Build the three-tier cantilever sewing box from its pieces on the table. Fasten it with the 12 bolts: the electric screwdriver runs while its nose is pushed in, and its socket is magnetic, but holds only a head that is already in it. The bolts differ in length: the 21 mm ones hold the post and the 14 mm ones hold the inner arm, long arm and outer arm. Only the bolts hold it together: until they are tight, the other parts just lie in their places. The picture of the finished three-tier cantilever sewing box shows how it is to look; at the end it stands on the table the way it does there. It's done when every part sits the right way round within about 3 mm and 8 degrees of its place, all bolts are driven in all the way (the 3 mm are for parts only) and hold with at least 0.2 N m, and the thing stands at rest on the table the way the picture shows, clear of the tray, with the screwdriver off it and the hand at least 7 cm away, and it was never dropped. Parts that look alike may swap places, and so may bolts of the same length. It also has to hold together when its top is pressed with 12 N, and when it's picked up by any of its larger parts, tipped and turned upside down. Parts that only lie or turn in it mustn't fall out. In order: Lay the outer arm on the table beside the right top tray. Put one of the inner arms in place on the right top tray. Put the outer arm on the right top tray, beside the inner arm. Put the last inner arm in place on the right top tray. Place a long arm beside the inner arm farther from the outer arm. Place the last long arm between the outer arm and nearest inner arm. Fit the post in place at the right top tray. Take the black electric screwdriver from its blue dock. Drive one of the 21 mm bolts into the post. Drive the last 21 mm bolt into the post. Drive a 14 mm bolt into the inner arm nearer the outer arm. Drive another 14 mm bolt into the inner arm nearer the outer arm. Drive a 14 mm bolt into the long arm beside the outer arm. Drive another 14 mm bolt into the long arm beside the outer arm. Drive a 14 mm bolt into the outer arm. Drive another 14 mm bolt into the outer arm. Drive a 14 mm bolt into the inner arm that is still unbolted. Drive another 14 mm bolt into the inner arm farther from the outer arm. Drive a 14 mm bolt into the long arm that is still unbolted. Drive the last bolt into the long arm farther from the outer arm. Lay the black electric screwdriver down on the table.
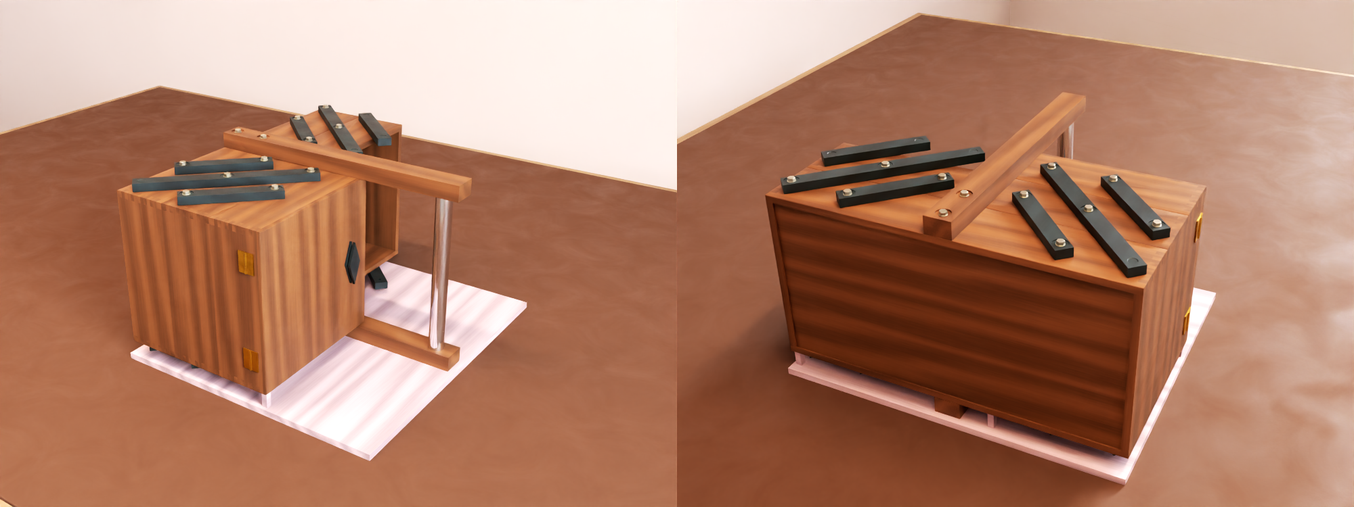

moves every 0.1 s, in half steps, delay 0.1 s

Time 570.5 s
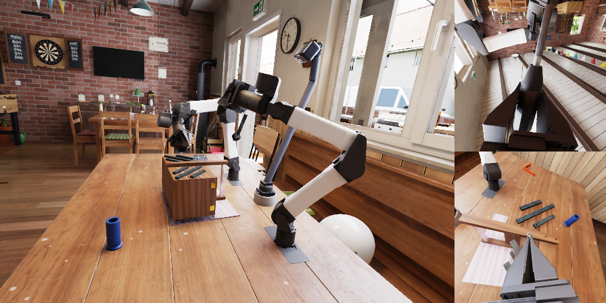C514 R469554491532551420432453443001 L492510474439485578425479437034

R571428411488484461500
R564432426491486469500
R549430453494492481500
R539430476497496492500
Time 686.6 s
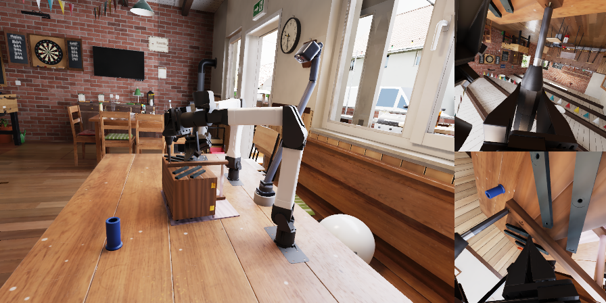C514 R464567480498571430524569569000 L440545479412524541459503409034

L521636490
L517628492484500458500
L517624492484500460500
L517622492
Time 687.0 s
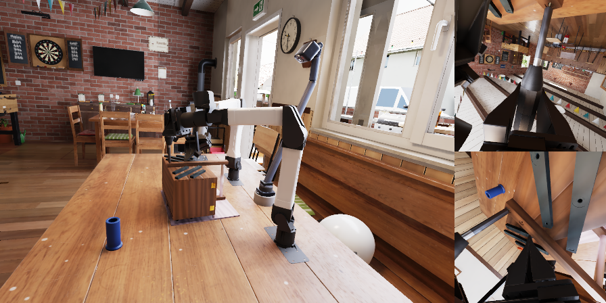C514 R464567480498571430524569569000 L440545479412524541459503409034

L517622492
hold
hold
hold
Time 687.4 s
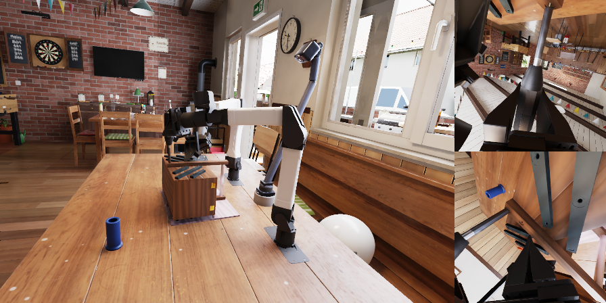C514 R464567480498571430524569569000 L440545479412524541459503409034

hold
hold
hold
hold
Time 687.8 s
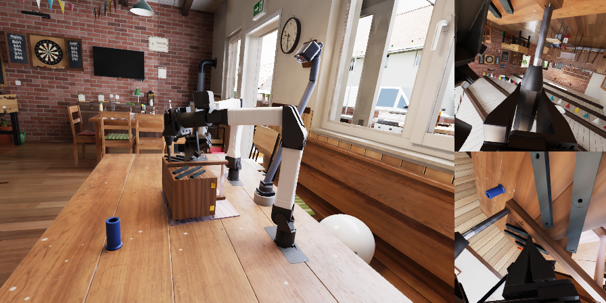C514 R464567480498571430524569569000 L440545479412524541459503409034

hold
L517622492
L515628489484500460500
L517636490484500458500
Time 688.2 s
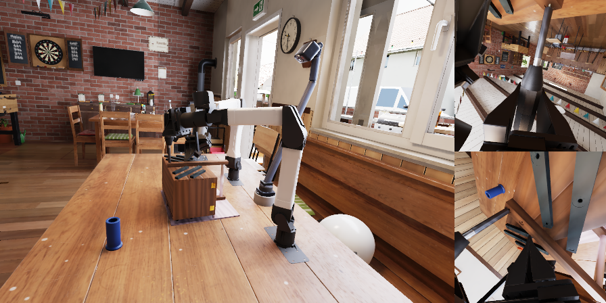C514 R464567480498571430524569569000 L440545479412524541459504409034

L519642488482500456500
L521646486482500454500
L521648486
hold
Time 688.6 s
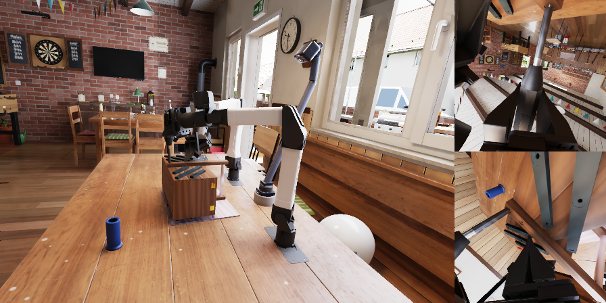C514 R464567480498571430524569569000 L440545479412524541459504409034

L523648486482500454500
hold
L523648486
hold
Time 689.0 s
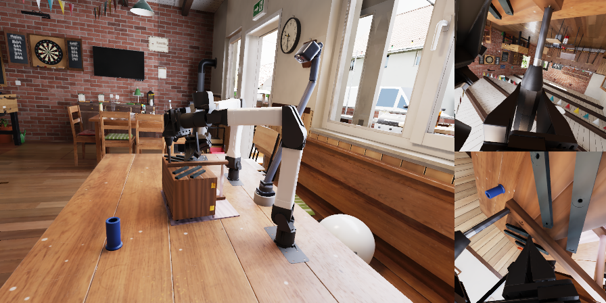C514 R464567480498571430524569569000 L440545479412524541459504409034

L523648486
L523648486480500454500
hold
L523648486
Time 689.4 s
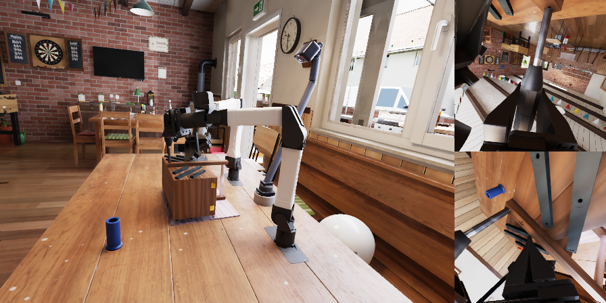C514 R464567480498571430524569569000 L440546479412525541459504409034

L523648486481500452500
hold
hold
hold
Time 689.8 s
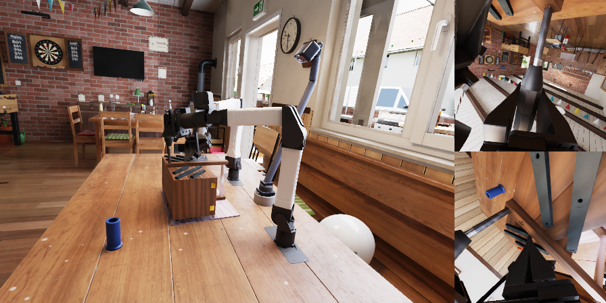C514 R464567480498571430524569569000 L440546479412525541459504409034

hold
hold
L525648486
hold
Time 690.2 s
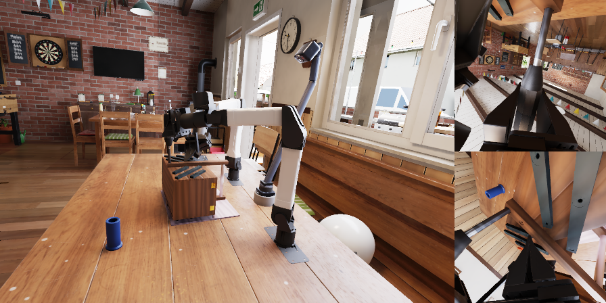C514 R464567480498571430524569569000 L440546479412525541459504409034

hold
hold
hold
L523636488482500456500
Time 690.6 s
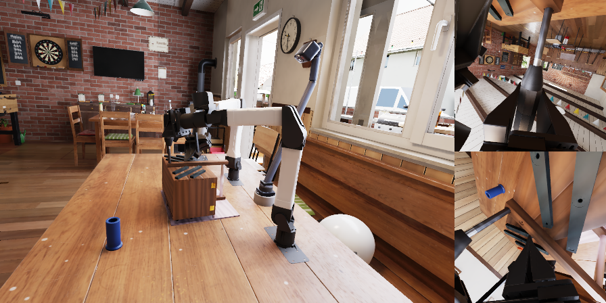C514 R464567480498571430524569569000 L440546479412525541459504409034

L513596493489500469500
L502552498496500483500
L496506504502500498500
L491474505507500509500
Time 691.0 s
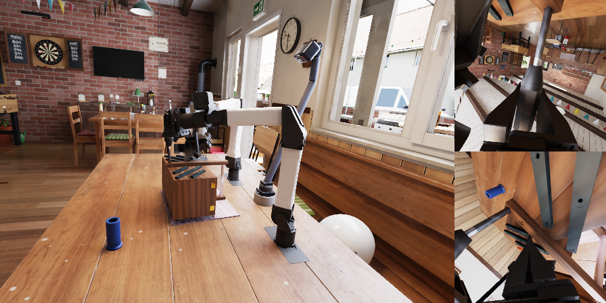C514 R464567480498571430524569569000 L440546479412524541459504409034

L489468507507500511500
hold
hold
hold
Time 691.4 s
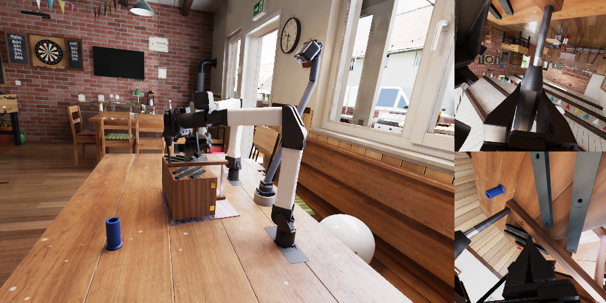C514 R464567480498571430524568569000 L440545479412523541459505409034

hold
L489478505
L493504505498500502500
L498540502489500489500
L508588497482500474500
L517634490474500459500
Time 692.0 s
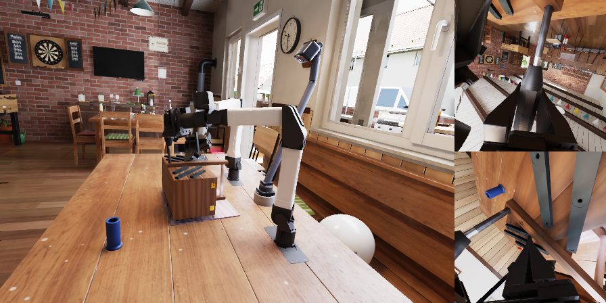C514 R464567480498571430524568569000 L440545479412524541459504409034

L521648486472500455500
L521648486
L523642486474498455500
hold
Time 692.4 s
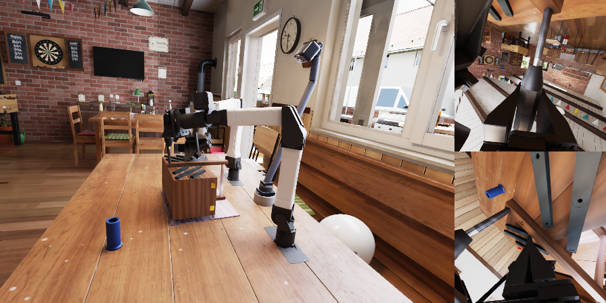C514 R464567480498571430524568569000 L440546479412525541459504409034

hold
hold
hold
hold
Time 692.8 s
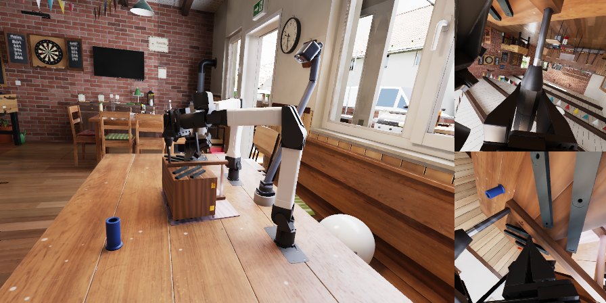C514 R464567480498571430524568569000 L440546479412525541459504409034

hold
hold
hold
hold
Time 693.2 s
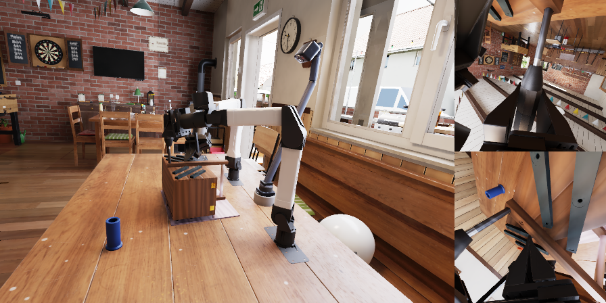C514 R464567480498571430524568569000 L440546479412525541459504409034

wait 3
L521636486476500457500
L513598491481500470500
L500548498489500485500
L494496503498500502500
L491450509504500517500
L489440511506500521500
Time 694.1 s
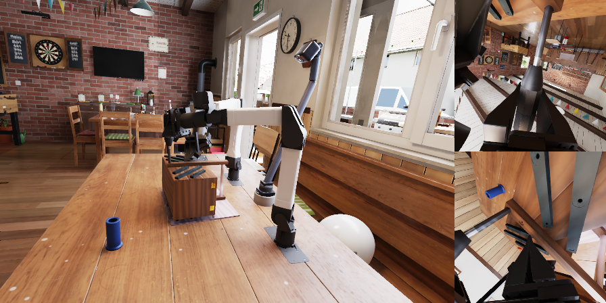C514 R464567480498571430524568569000 L440545479412524541459504409034

L489440511
hold
L489444511
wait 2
L493414507511500527500
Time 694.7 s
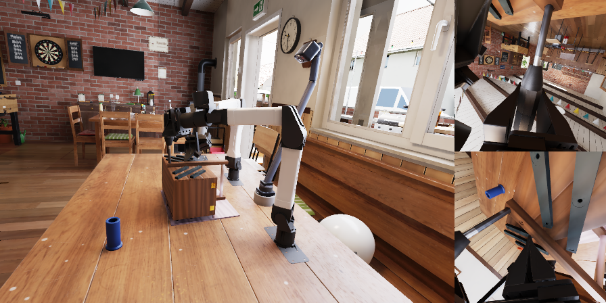C514 R464567480498571430524568569000 L440544479412524541459504409034

L506348501521500546500
L512300497528500559500
L517276496530500565500
L519262496531502569500
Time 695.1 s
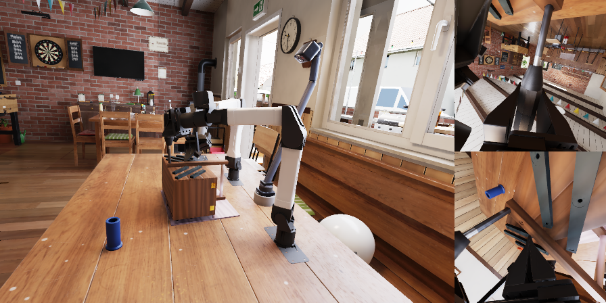C514 R464567480498571430524568569000 L440544479412523541459504409034

L520252496533502572500
L520250496533502574500
L520260498
hold
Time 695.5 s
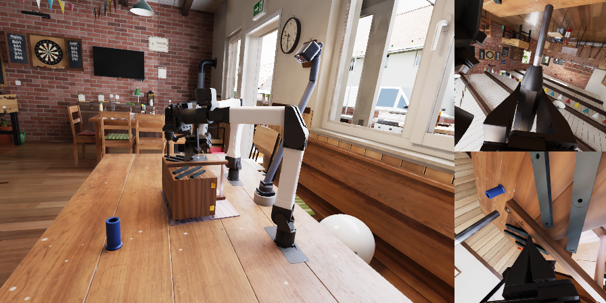C514 R464567480497571430524568569000 L440534479410512541459505409034

hold
L516372500517502536500
L510424501508502521500
L508450503505500513500
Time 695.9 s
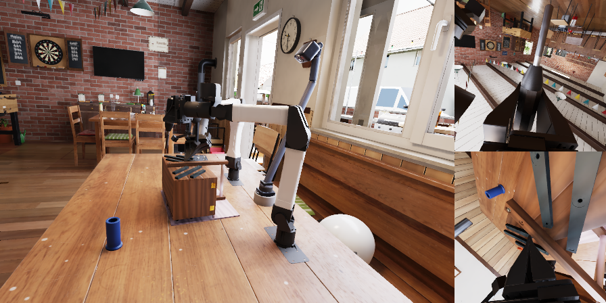C514 R464567480497571430524568569000 L441529479409507542458504409034

L508454501
hold
hold
hold
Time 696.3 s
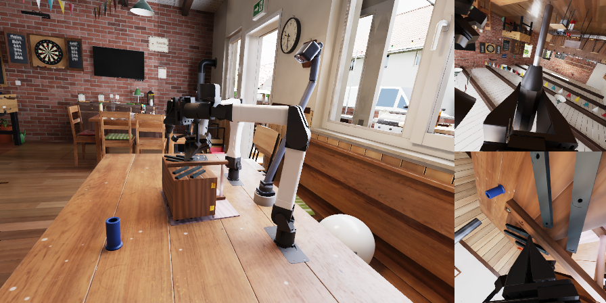C514 R464567480497571430524568569000 L441532479410511542459504409034

hold
hold
hold
hold
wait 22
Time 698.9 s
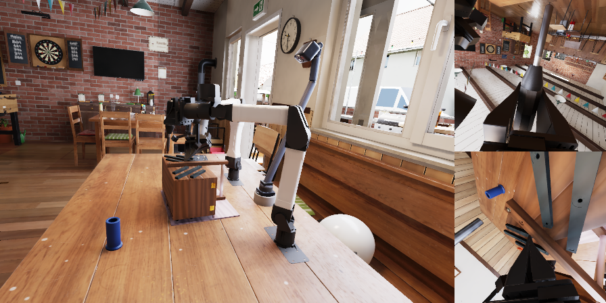C514 R464567480497571430524568569000 L441532479410511542459504409034

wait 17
R521580530
R514540520520502486500
R505488507509502493500
R494466520507512491500
R480456540510526485500
R467452569508546481500
R458462598509564473522
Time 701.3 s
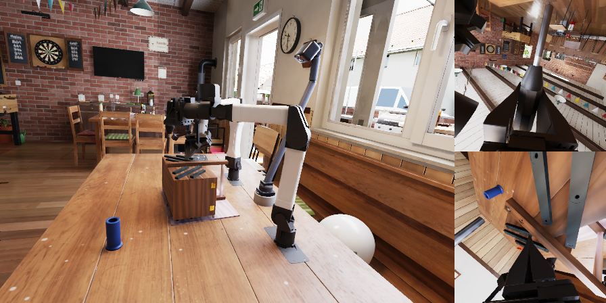C514 R463563481497572431527567569000 L441532479410511542459504409034

R453486624512576465500
R456498636512584461500
R462494639508586461500
R464490635506588462500
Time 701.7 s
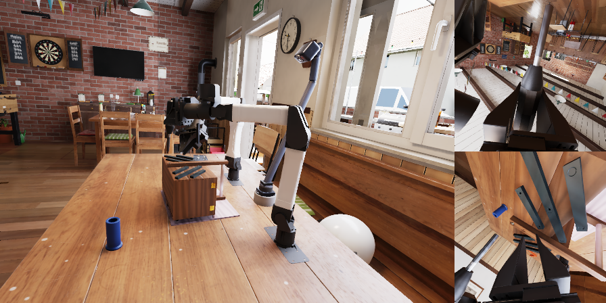C514 R456562495487577438556558560022 L441532479410511542459504409034

R469490632502590464500
R473492628500592464500
R479492625495594465500
R484490621493594465500
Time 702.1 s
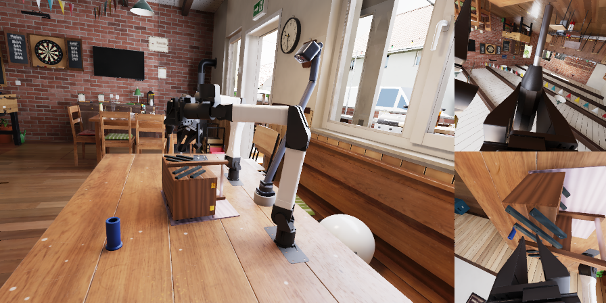C514 R449563512478581446583545533022 L441532479410511542459504409034

R486488617489596467500
R489486613487596469500
R493488612485598470500
R495490608485600472500
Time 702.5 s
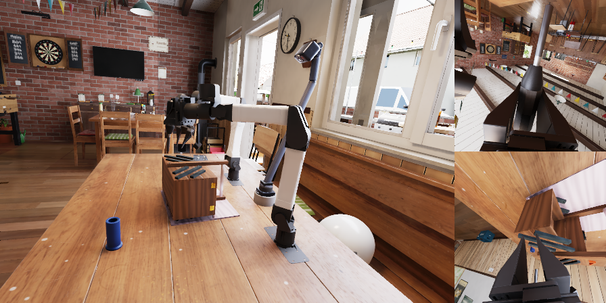C514 R446565528470584455595531495022 L441532479410511542459504409034

R496496604485600470500
R494506600485600468500
R494508598483602468500
R492508596483602470500
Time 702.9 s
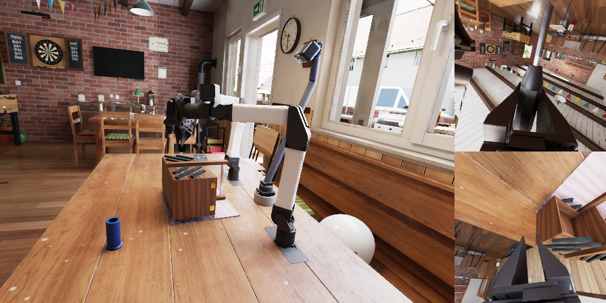C514 R444566542463586464587518453022 L441532479410511542459504409034

R499520590483602468500
R505532589483602464500
R509538587483604464500
R511540588483604464500
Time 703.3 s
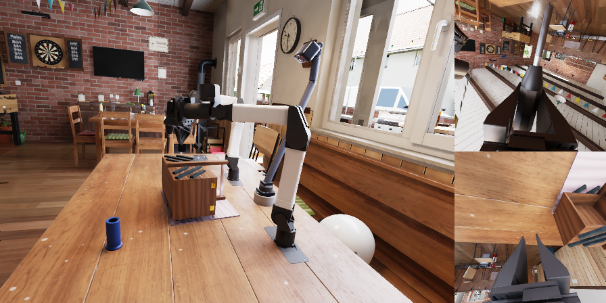C514 R442568556460588475559504420022 L441532479410511542459504409034

R513542588481604464500 L502430502
R516546586481604464500
R518550586481604464500
R522552583481604464500
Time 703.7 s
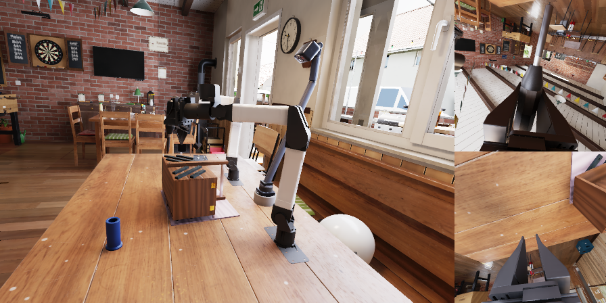C514 R442571569461591485518491402022 L441532479410511542459504409034

R524554579481602466500
R526554577481602466500
R526556577481602466500
R526556579481604468500
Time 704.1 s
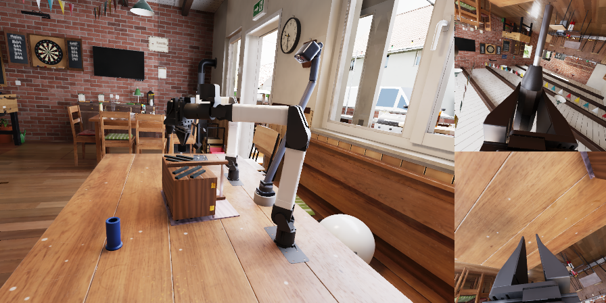C514 R443577581467594493472484405022 L441532479410511542459504409034

R522556583481604470500
R518556586482604474500
R518556586484604476500
R522560585484602476500
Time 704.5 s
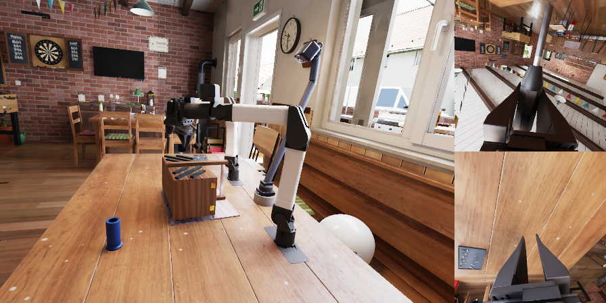C514 R445582594475597499432482429022 L441532479410511542459504409034

R526560583484602476500
R530560583486602479500
R532558586486602480500
R533558588488602481500
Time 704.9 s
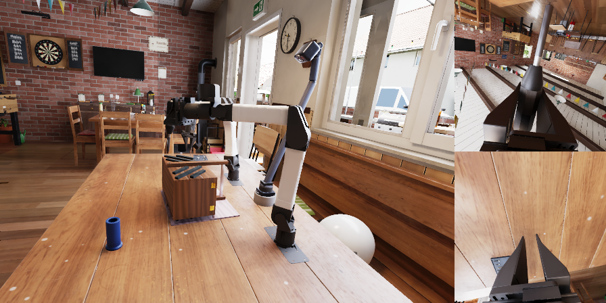C514 R449589605485599501407486466022 L441532479410511542459504409034

R535556592490602483500
R535556594489602485500
R539558596491602485500
R541558597493602487500
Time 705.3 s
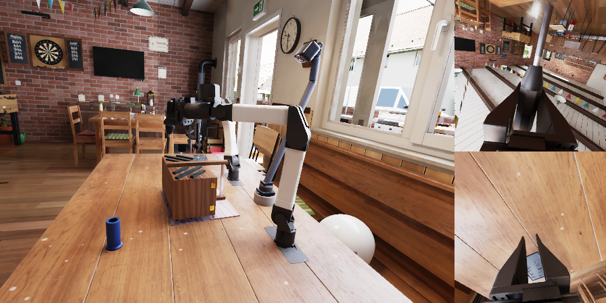C514 R454594618491600501401491510022 L441532479410511542459504409034

R538552606497602492500
R533542616502600496500
R534538624504598498500 L502430502510500521500
R535538628506596501500
